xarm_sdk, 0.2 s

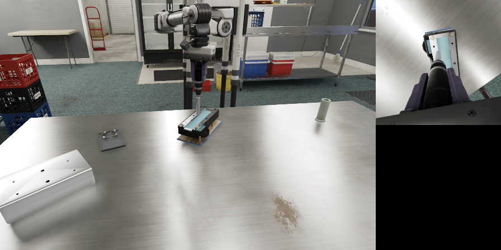R 748 -203 266, 0 0 -100, -52 -85 0, 31. Base. Camera 1597 -342 520, -88 10 -47, 12 99 -1
arm.set_servo_cartesian([747.8, -202.7, 266.3, 179.9, -0.1, -31.3])
arm.set_gripper_position(237)
base.move(0.0, 0.0, 0.0)

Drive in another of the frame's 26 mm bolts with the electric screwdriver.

arm.set_servo_cartesian([784.8, -215.7, 255.3, 179.8, -0.6, -31.3])
arm.set_gripper_position(0)
